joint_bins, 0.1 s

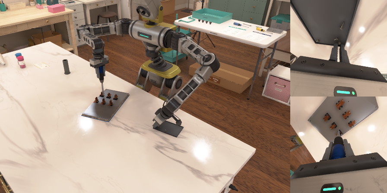R joints 85 38 -85 112 -92 92 -13, 394 -116 935, 0 2 -100, 100 -5 0, 31. L joints 88 71 -125 89 -51 48 87, 392 340 778, 3 -50 -86, 100 6 0, 8. Torso joints 393. Base. Camera 1246 1035 1683, -62 -56 -54, -67 74 0

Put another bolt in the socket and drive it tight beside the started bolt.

128 128 128 128 128 128 128 0 128 128 128 128 128 128 128 21 128 128 128 128
